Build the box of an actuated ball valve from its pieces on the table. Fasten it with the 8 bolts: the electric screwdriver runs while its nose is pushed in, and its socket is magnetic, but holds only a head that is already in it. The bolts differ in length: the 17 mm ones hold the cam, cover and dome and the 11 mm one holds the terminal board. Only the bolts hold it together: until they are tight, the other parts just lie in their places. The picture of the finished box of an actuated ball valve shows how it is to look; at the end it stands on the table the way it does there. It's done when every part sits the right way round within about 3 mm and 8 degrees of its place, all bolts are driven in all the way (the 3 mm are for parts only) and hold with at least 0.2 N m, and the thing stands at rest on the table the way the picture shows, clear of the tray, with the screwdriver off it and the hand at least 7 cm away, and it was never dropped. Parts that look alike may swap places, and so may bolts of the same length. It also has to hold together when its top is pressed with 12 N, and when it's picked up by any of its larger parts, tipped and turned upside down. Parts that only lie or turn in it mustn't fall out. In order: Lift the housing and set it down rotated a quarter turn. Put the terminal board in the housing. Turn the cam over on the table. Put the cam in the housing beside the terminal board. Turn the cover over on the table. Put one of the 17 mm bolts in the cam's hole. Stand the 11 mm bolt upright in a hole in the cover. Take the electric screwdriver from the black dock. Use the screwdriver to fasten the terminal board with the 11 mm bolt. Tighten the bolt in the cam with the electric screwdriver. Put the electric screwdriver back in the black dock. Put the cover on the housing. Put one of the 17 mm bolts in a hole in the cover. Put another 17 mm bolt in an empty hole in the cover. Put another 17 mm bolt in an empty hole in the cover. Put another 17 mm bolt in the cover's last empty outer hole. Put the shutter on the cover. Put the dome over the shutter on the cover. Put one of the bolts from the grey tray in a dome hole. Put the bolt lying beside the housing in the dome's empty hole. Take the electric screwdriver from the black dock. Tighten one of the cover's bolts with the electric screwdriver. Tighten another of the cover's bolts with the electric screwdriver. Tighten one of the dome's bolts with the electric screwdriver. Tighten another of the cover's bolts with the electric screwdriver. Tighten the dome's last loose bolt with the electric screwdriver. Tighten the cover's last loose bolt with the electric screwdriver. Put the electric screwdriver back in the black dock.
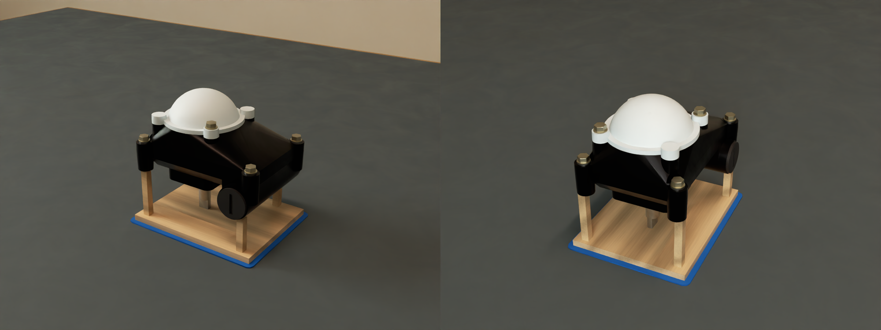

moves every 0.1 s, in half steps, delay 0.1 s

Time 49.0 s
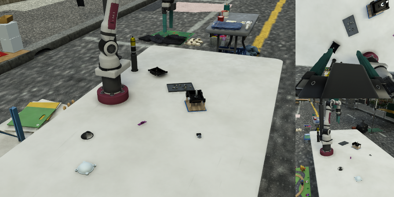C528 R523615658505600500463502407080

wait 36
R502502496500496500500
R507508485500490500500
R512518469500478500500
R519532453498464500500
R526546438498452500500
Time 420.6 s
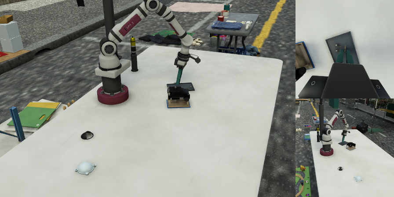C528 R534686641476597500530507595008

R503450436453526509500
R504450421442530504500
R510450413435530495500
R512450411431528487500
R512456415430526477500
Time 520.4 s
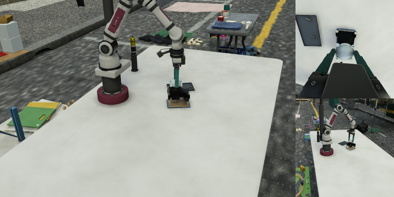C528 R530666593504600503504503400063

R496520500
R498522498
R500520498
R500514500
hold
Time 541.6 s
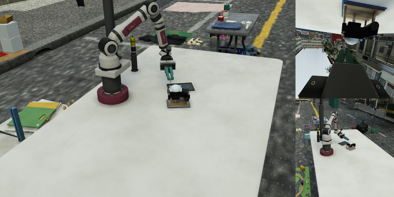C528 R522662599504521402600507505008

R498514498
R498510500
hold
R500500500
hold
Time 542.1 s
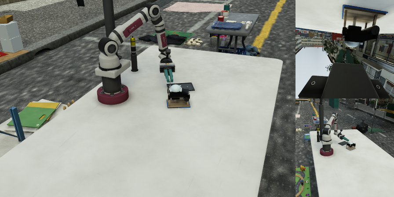C528 R522665599503520402600507505008

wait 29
R500502500
R500502502500500502500
R502504502498500504500
R504504500498500506500
R502504500
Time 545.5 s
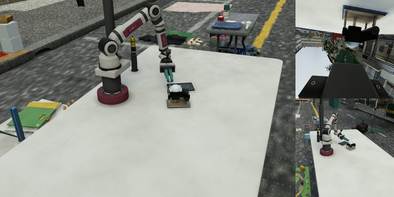C528 R522665599503520402600508505008

hold
hold
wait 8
R500502500502500502500
R500504500502500504500
R500506500
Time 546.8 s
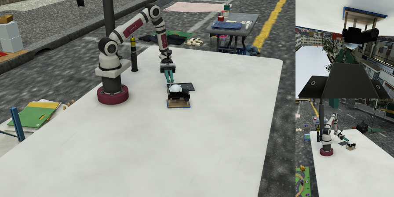C528 R522666599502521402599511505008

R500510500
R500512500
R500500500
hold
hold
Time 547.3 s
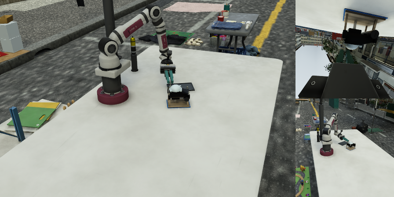C528 R522666599502521402599511505008

hold
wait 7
R502502500
R502506500
R500510500
R500500500
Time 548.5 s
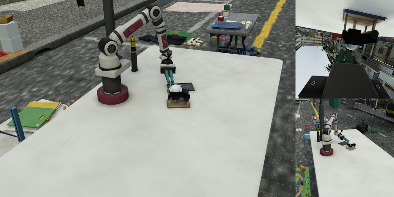C528 R522667599502520402599511505008

hold
hold
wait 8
R500502500
R500506500
R500510500
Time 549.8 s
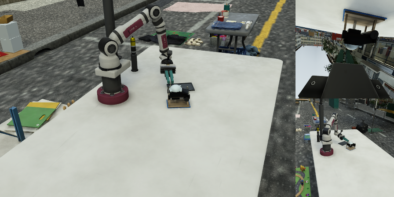C528 R522667599502520402599511505008

R500500500
hold
hold
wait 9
R500504500
R500508500
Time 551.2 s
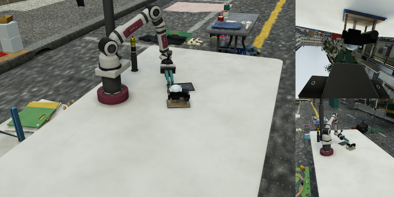C528 R522667599502521402599511505008

R500500500
hold
hold
hold
hold
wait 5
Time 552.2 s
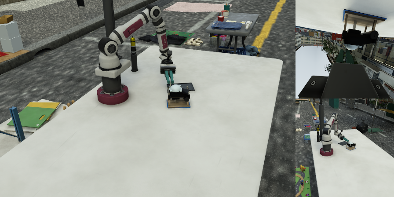C528 R522667599502521402599511505008

hold
R500502500
R500506500
R500510500
R500500500
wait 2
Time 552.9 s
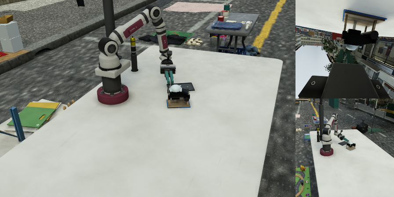C528 R522667599502520402599511505008

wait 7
R500504500
R500508500
R500500500
hold
hold
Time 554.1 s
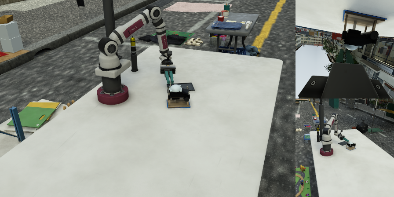C528 R522667599502520402599511505008

hold
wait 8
R500504500
R500508500
R500500500
hold
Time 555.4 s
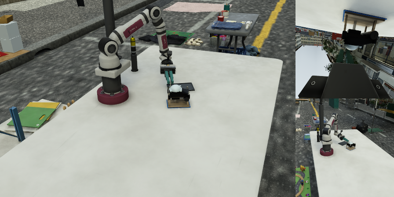C528 R522667599502520402599511504008

hold
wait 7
R500502500
R500506500
R498508500
R500500500
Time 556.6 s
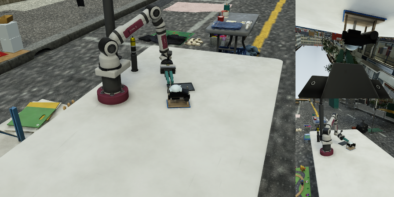C528 R522667599502520402599511505008

hold
hold
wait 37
R500500500500500500514
R500500500500500500504
hold
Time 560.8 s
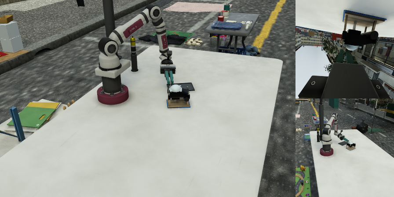C528 R522667599502521402599511505008

R500498504
R500494506
R501486510
R499482514504502504500
R499484518511506513500
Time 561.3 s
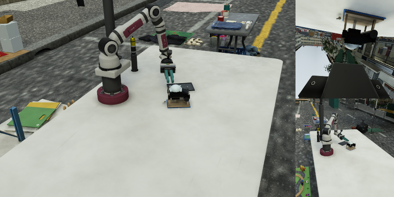C528 R522666600502521402599511505012

R498494522522512523500
R498508524534518532500
R498520528547524537500
R498532532557530536500
R501538536566534529500
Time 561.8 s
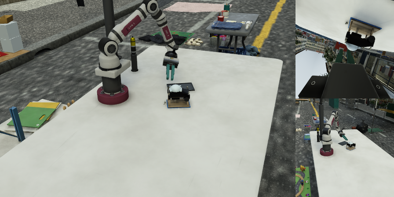C528 R522665606487539409596529499012

R505540538572538519500
R509538541571540507500
R511538543568540495500
R515534543563538486500
R517530545558536476500
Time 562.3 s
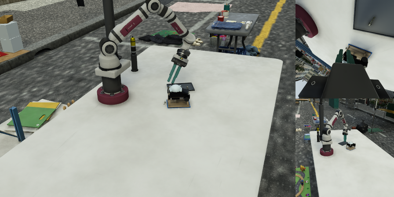C528 R523675618453580461587548494012

R519528543550532468500
R521526539542526465500
R522524533536522463500
R522522529529516462500
R520520525521512462500
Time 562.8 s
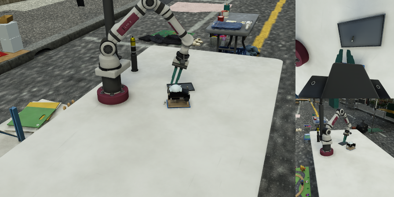C528 R529682629474596509596527487012

R515520519514510467500
R511522511508508475500
R508524505503504484500
R504522504501502490500
R500516502
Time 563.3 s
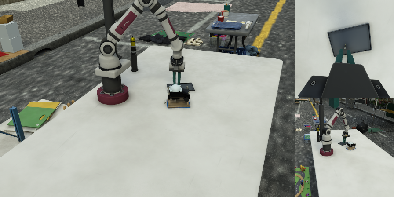C528 R533687633500598522598504482012

R496508500
hold
hold
R500502502
hold
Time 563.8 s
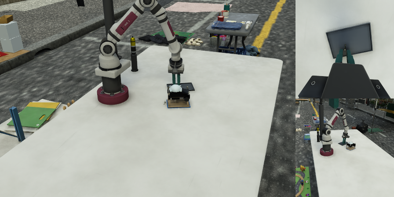C528 R533690633503598522598501481012

R500500500
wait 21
R500504502
R502506504
R502506504
R500506502
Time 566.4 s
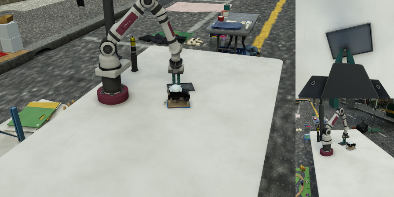C528 R533691634503598522598501481012

R500508500
R500508502
R502506502
R500506502
R500500500
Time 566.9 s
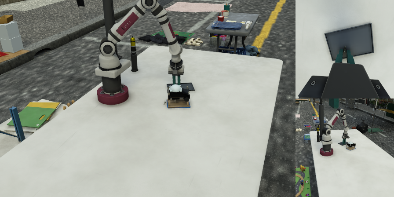C528 R534692634503598522598501481012

hold
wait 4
R500500500500500500488
hold
hold
hold
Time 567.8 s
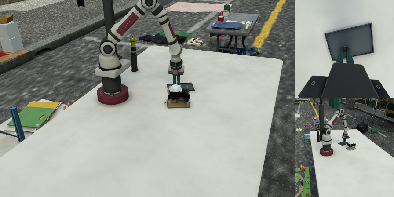C528 R534692634503598522598501481008

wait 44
R500494498
R498486498500504502500
R497476492502510506500
R499468486505518512500
R500460478507530520500
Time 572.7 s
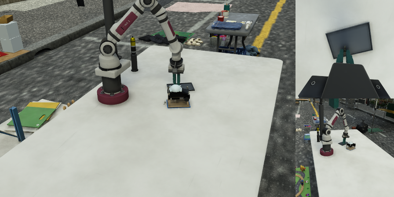C528 R533689633502597523597504477008

R500458470508542528500
R497456464511552537500
R497454460513560543500
R495454458511564547500
R495454456510566549500
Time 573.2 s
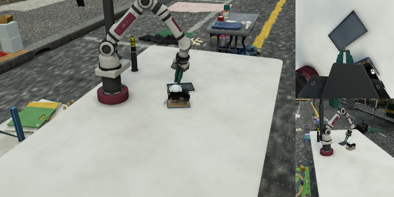C528 R533677624486592535572534440008

R495458456510566551500
R497462458510566551500
R497464458508564554500
R499466456508562556500
R501470454508562558500
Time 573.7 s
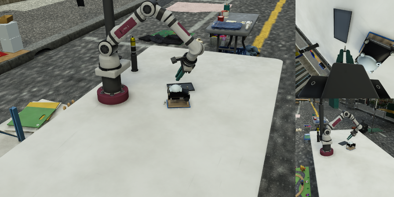C528 R532666612473579555506559419008

R501476452508562560500
R501480454508560562500
R503484456508560562500
R505488456508558562500
R505492458508556562500
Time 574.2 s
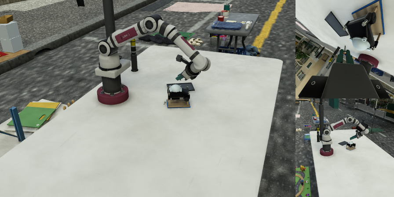C528 R532661600471560575440550437008

R507498459510554559500
R507504461510548555500
R508510469509538543500
R508516477508528531500
R505520488505516518500
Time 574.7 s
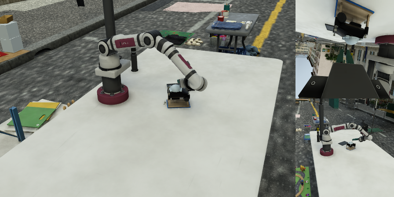C528 R533661590484540590403510478008

R502520494501508508500
R500516498
R500512500
hold
hold
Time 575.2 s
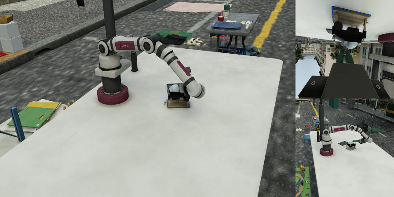C528 R534665588487538592401505484008

hold
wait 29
R500502500502500502500
R500504500
R500506498
R500506496
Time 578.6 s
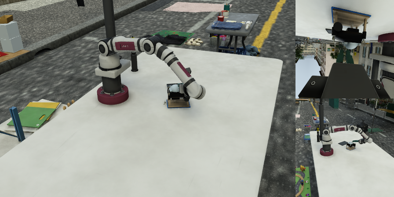C528 R534666588486537592401504484008

R500504498
hold
hold
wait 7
R498502500496500500500
R498502500492500501500
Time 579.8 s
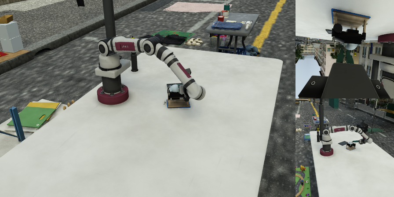C528 R534666588486537592401504484008

R500502500
R500504498
R500510500
R498512500
R498510502
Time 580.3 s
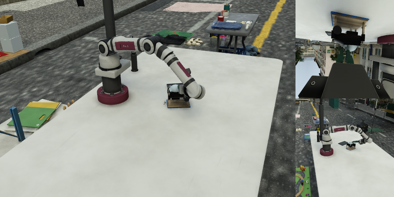C528 R533668588486540591401503483008

R500504500
hold
R500500500
hold
hold
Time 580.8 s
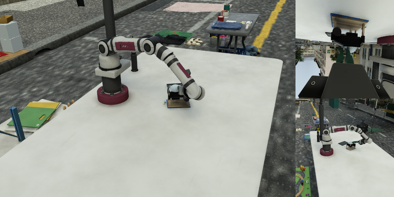C528 R533669588486540591401503484008

hold
hold
hold
hold
hold
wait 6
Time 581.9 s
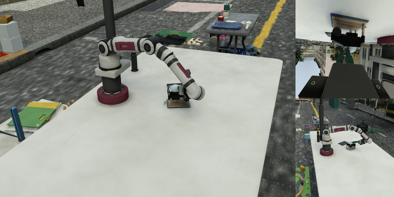C528 R533669588486540591401503484008

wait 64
R500500500500500500514
R500500500500500500503
hold
R502498496
R501492492
R499484490
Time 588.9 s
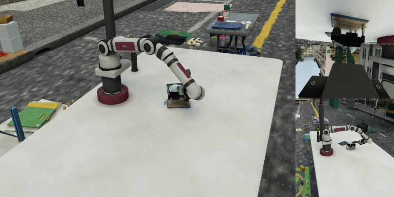C528 R533669588486540591401503483011

R497476488498498500500
R495468488496496498500
R489470493490494497500
R480478499483494493500
R470486504479492489500
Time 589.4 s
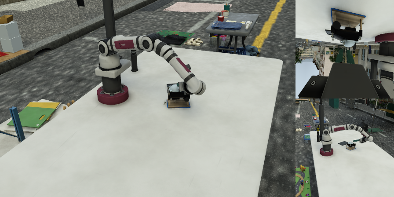C528 R532663585485544589402504481011

R466494506475494488500
R467500508471498488500
R467502508469502486500
R467504508467504486500
R467508508465508488500
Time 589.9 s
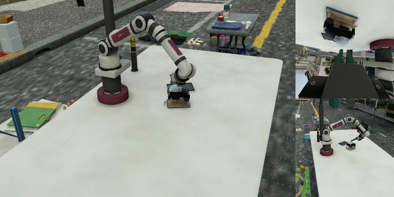C528 R525661587488562577403509477011

R467510508465512488500
R467512508465514488500
R469514508465516488500
R468518506463518489500
R470520506465518488500
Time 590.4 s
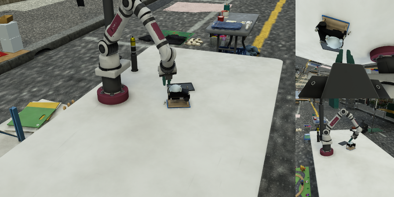C528 R515664589505585552402515485011

R474522506467518490500
R482526505471514492500
R488532505480510495500
R495538508486506497500
R505542512
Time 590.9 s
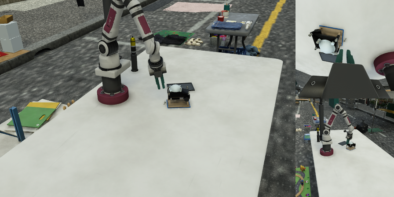C528 R510670591518595527402520494011

R509544513498502500500
R509542511
R505534508
R504524504
R502512502
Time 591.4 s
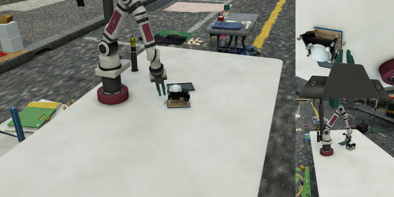C528 R511682594519596523402520496011

R500504502
hold
hold
hold
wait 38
R500500500498500500505
